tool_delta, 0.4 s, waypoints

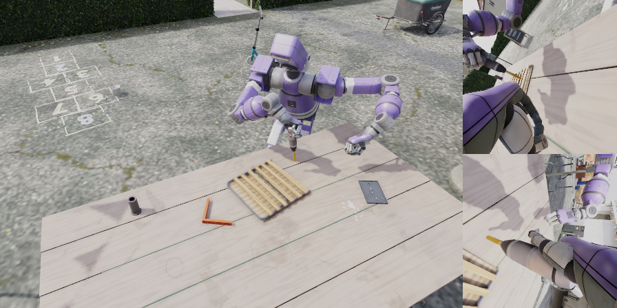R 287 837 1075, 8 62 -78, 96 16 22, 0, tips 70 93 79, 21 39 86, 5 39 74, -12 43 47. L 605 964 1119, -8 93 -37, 98 1 -20, 0, tips 18 -40 106, 19 -53 107, 7 -43 67, -10 -41 60. Base. Camera 1063, -1 64 76, 100 1 0

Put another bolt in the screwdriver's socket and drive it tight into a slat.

R508533521499500500500t495502502i500498494m500501494r500503500 L511437501526473545500t500499499i500501499m500500500r500500500 B500500500
